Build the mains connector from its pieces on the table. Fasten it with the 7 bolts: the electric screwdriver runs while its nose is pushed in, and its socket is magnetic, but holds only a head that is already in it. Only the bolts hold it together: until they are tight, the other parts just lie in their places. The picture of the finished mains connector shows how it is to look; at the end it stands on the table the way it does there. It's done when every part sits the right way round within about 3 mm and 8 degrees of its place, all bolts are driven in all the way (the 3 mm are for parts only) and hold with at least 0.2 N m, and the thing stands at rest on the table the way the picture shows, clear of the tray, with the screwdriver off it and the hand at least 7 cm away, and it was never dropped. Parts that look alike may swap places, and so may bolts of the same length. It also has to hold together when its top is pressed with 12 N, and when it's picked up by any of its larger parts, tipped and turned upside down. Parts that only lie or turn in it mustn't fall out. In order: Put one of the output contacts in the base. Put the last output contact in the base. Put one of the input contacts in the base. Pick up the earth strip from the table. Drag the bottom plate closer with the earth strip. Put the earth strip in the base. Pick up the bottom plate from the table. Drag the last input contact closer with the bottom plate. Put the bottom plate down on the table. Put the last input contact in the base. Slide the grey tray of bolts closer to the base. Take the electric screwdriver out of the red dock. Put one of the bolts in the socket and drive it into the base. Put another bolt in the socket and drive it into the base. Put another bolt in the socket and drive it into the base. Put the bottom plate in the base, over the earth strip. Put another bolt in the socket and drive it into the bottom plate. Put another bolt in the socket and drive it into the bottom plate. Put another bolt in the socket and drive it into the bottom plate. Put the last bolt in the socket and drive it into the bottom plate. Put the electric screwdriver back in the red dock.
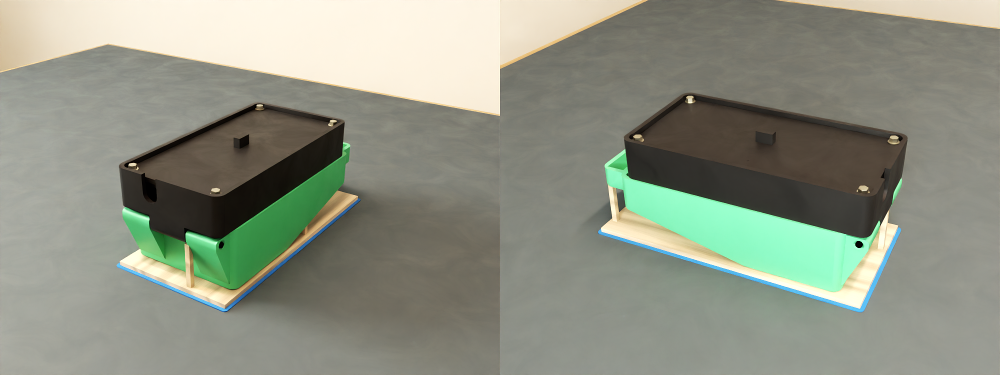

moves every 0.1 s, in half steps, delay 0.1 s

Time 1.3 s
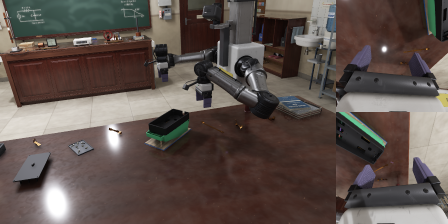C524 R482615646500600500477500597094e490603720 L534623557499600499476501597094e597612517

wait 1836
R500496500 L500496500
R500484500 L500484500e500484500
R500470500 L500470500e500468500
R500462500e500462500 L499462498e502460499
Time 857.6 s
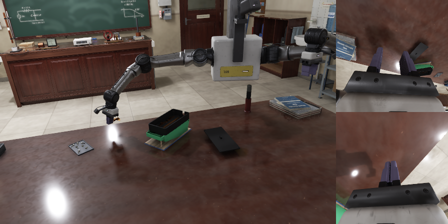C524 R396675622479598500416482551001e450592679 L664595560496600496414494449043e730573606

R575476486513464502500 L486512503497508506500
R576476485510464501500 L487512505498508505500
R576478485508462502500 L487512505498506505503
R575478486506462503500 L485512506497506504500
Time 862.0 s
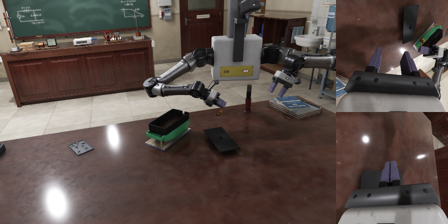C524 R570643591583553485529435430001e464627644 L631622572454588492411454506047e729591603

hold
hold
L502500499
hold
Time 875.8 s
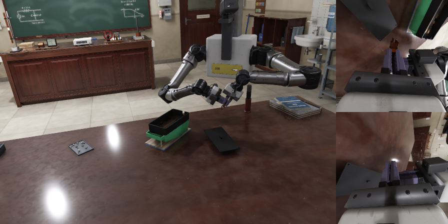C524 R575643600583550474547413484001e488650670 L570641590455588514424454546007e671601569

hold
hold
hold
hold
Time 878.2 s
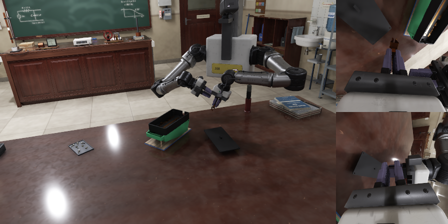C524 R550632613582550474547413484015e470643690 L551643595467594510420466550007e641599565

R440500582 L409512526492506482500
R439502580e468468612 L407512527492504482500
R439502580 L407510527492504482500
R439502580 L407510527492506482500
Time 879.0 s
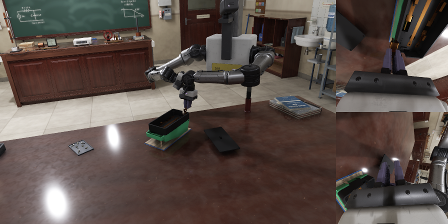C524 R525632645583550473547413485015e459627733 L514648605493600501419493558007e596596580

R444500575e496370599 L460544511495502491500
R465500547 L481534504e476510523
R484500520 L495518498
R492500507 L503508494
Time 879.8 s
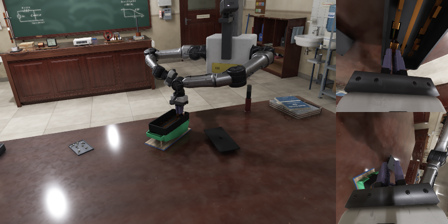C524 R512632663583550474547413485015e459595754 L505658608499600498420500560007e584601590

R503498505499496498500e506538506 L501508497e500504500
R498498508e516570516 L502508499
R485500513501504502500e525566528 L500504500
R484504516 L500512500
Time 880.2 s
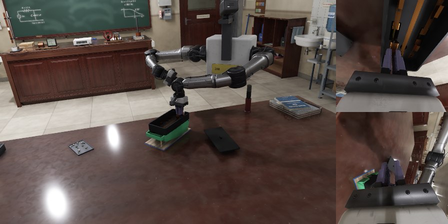C524 R512631664584549475547413486015e460602756 L505659608499600498420501560007e584601590

R490500515 L500508500
R491498512 L500508500
R485500515 L500512500
R483502523e528548521 L500518500
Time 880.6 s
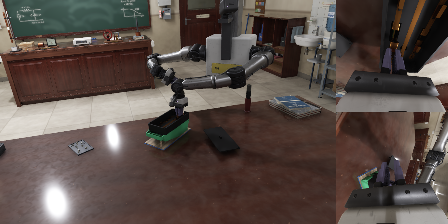C524 R508632667582550473548413485015e465613762 L505662608499600498420501560007e584603590

R487502518 L501514502
R495500507
hold
hold
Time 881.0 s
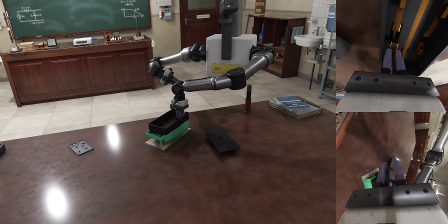C524 R506632671582550474547413484015e468617764 L505664608499600498420500560007e584604590

hold
L500500500
hold
R500500500
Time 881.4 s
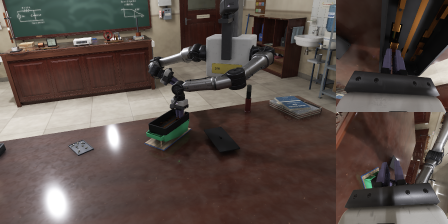C524 R506632670582550474548413484015e468617764 L505664608499600498420501560007e584604590

hold
hold
hold
hold
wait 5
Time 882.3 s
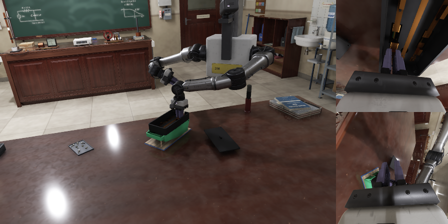C524 R506632670582550474548413484015e468617764 L505664608499600498420501560007e584604590

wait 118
L500504500502500499500
L501512502501500497500
L501520502500500496500
L501524502500500496500
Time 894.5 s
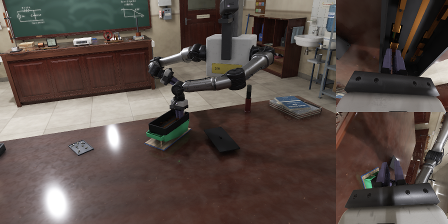C524 R506632670582550474548413485015e468617764 L505666608501600499420501560007e583605591

L501522502501500497500
L500514500
L500508500
L500506500
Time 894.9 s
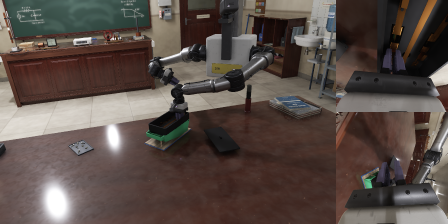C524 R506632671582550474548413484015e468617764 L505669608502600499420503560007e582607592

L499504503500498500500
L497502504502494499500
L497504502
L496504497500500500500
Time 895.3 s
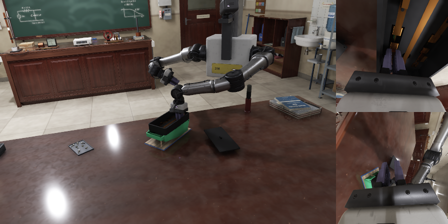C524 R506632670582550474548413485015e468617764 L505670609503600499418503558007e582608593

L498502497499506503500
L503502496499508503500
L503502498
L504502500500502500500
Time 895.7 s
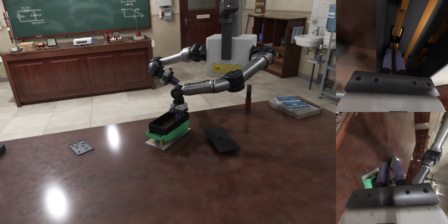C524 R506632671582550474548413484015e468617764 L505670608502600499420502560007e582608592

L504502503
L503502505499498498500
L500502504499496498500
L500502504502494499500
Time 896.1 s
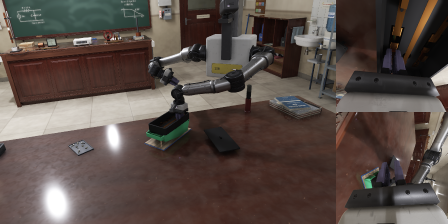C524 R506632670582550474548413485015e468617764 L505670608502600499420502560007e583608592

L499502503
L498502501500500500500
hold
L501504502500502500500
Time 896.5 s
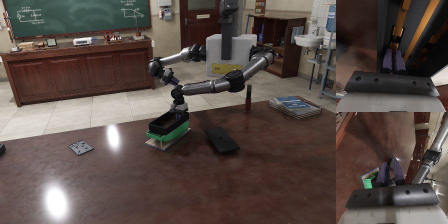C524 R506632670582550474548413485015e468617764 L505670608503600499419503559007e582608593

L501506502
L501508502
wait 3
L501504502
hold
hold
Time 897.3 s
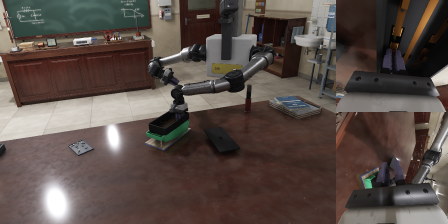C524 R506632670582550474548413485015e468617764 L505670608503600499420503560007e582608592

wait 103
L500504500501500502500
L500504500502500503500
L500504496502502503500
L499504494
L497504495498498501500
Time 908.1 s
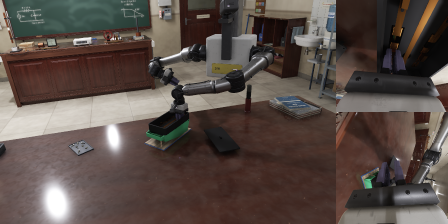C524 R506632671582550474548413484015e468617764 L505670608501600501420500560007e583608592

L495502498498494501500
L497502502498494501500
L497502504
L500502504501500502500
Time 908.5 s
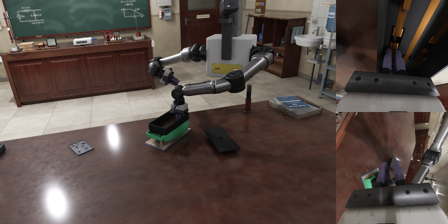C524 R506632670583550474547413485015e468617764 L505671608501600500419501558007e583608592

L502502503501504502500
L503502501500506500500
L502500499500506500500
L501500497
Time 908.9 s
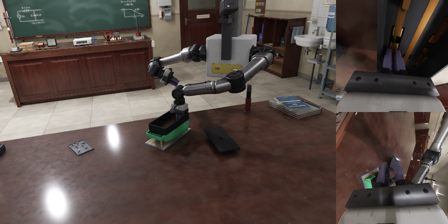C524 R506632670582550474548413485015e468617764 L505671608500600500420500560007e584609591

L500500496500500500500
L498500497500498500500
L497500499500496500500
L497500499500496500500
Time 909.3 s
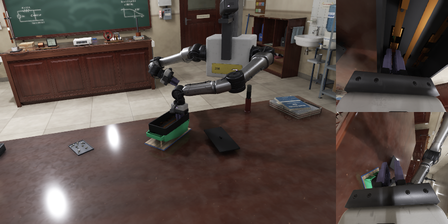C524 R506632671582550474548413484015e468617764 L505671608500600500420500560007e584609592

L498500501500496500500
hold
L501502502500500500500
L500502500500502500500
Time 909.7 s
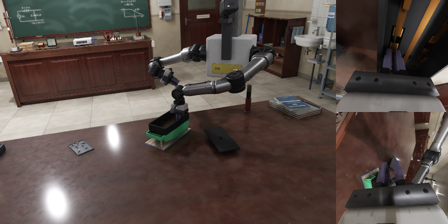C524 R506632670582550474548413485015e468617764 L505671608501600500419500559007e583609592

L500504500
L500506500
L500508500
hold
hold
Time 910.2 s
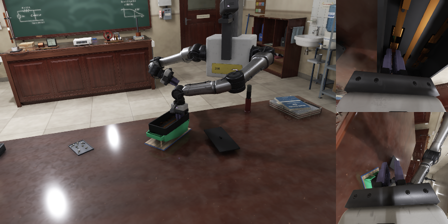C524 R506632670582550474548413485015e468617764 L505671608500600500419500559007e583609592

L500506500
L500504500
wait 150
L500502500500500500514
L500502500500500500507
hold
hold
hold
hold
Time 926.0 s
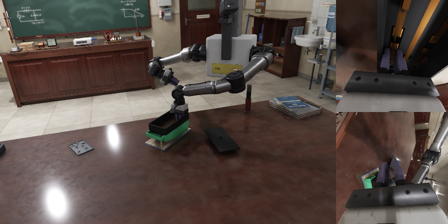C524 R506632670582550474548413484015e468617764 L505671608501600500419500559014e583609592

hold
L500494500
L500482500
L500466500e501474493
L499450498
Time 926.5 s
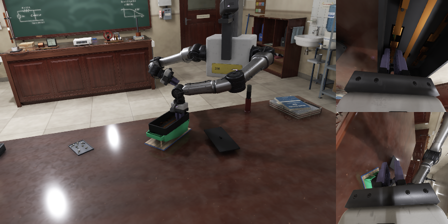C524 R506632671582550474548413484015e468617764 L505668608500600500420500559014e584608591

L501436497
L500434500
L500446500
L500464500
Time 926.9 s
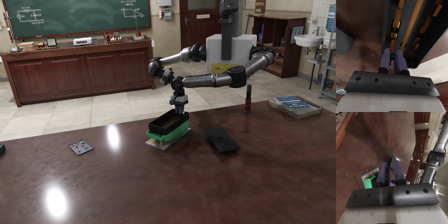C524 R506632670582550474548413485015e468618764 L505656608500600500419500559014e584601589

L500484500
L500496500
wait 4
B500501497
B501501493
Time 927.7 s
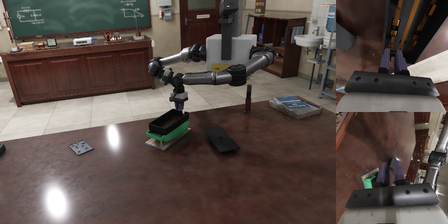C524 R506632670582550474548413485015e468618764 L505652608500600500419500559014e584598589

B502501487
B502502482
B502503477
B503503472
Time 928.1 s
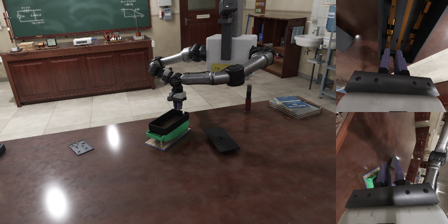C524 R505632674581550470547413482015e472618770 L502652611500600500422500563014e579598589

B504504467
B505505462
B506506458
B506507454
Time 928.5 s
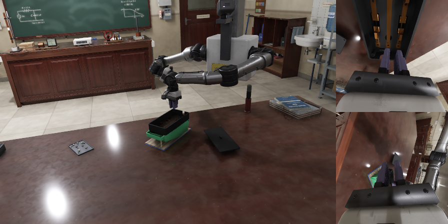C524 R504632681578550462545413478015e482618780 L494652619501600500429500570014e568598589

B506508449
B507510445
B508511441
B508513437
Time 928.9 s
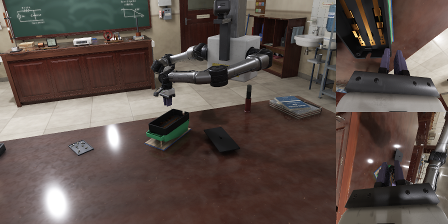C524 R504632690572550452541413472015e493618790 L486652630501600500439500579014e557598590

B508515434
B508517430
B508518427
B508520424
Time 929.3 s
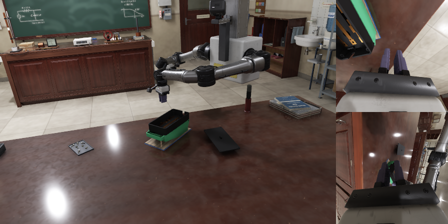C524 R508632702561550439535413465015e517618803 L479652647501600500455500589014e541598594

B507523422
B506525419
B505526418
B504527416
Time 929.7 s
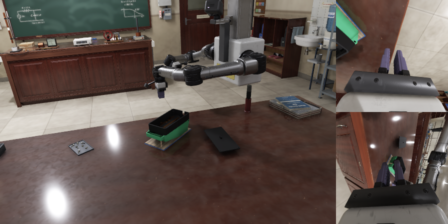C524 R519632715543550425525413457015e559618810 L477652669501600500480500598014e521598604

B502528415
B500529413
B498530412
B496530412
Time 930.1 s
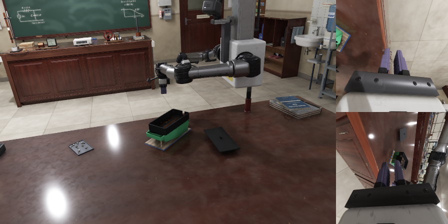C524 R536632724523550416513413452015e599618806 L483652691501600500505500600014e509598616

B494530411
B492530411
L502500499 B490529412
B489528412
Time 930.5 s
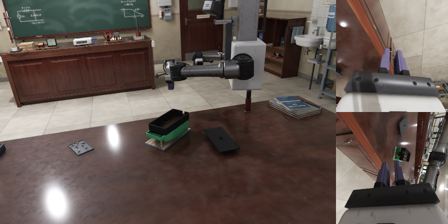C524 R555632728503550413502413450015e630618795 L496652707500600499528500596014e505598627

B488526413
B486524415
B485522416
B484521418
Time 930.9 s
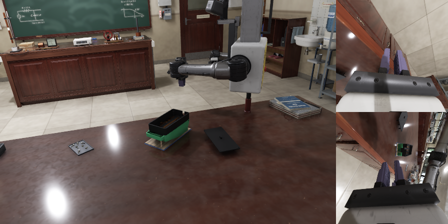C524 R580632727481550416489413451015e670618773 L518652722500600499552500586014e506598642

B484519420
B484516423
B484514425
B485512428
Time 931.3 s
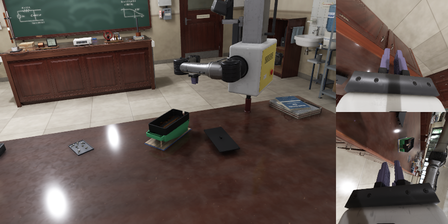C524 R608632721459550424476413456015e711618739 L547652733500600499573500569014e516598661

B486511431
B486509434
B487507438
B488506442
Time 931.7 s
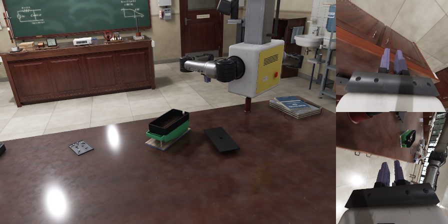C524 R630632714445550433468413462015e733618711 L572652738500600499585501553014e527598673

B489505446
B490504450
B492503454
B493502459
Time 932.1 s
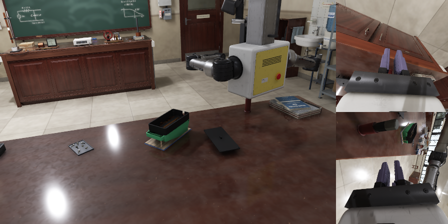C524 R646632706435550443462413467015e747618689 L593652739500600499592500539014e537598682

B494502464
B495502469
B496501473
B496500478
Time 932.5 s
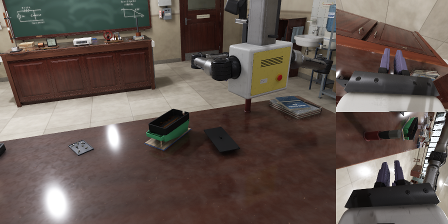C524 R655632701430550449459413471015e753618677 L605652739500600499595500530014e543598686

B497500483
B498501488
B499501494
hold
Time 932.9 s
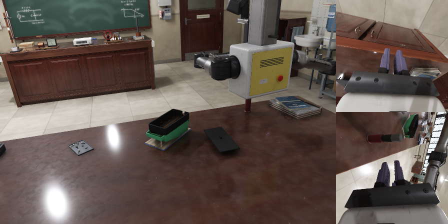C524 R661632698427550453458413473015e757618668 L613652738500600499597500525014e548598689

hold
hold
hold
hold
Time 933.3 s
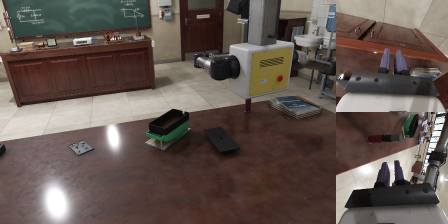C524 R661632698427550453458413473015e757618668 L613652738500600500597500525014e548598689

hold
hold
hold
hold
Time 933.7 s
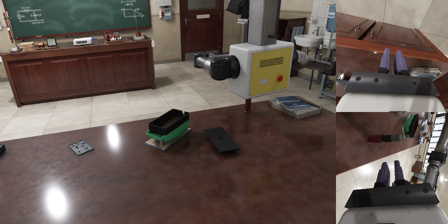C524 R660632698427550453458413473015e757618668 L613652738500600499597500525014e548598689

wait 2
R500502500 L500502500
R500512500e500512500 L500512500
R500528500e500530500 L500530500
R500544500e500546500 L500544500e500546500
R500552500e500554500 L499552498e500552500
